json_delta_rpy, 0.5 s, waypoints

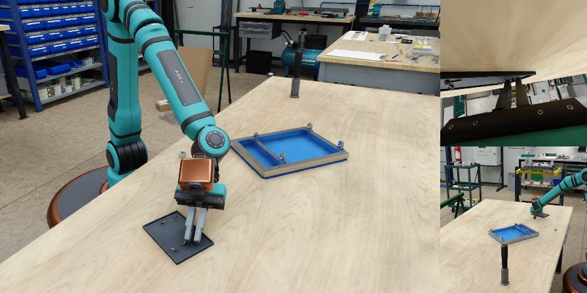R 572 -503 19, 12 -82 -56, 99 16 -1, 10. Base. Camera 812 -1023 518, -29 85 -44, 94 33 0

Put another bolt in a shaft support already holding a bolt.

{"arm": {"position": {"x": 0.1, "y": 0.1, "z": -0.2}, "rotation": {"roll": -0.4, "pitch": -0.1, "yaw": -0.3}, "grip": 0.00}}
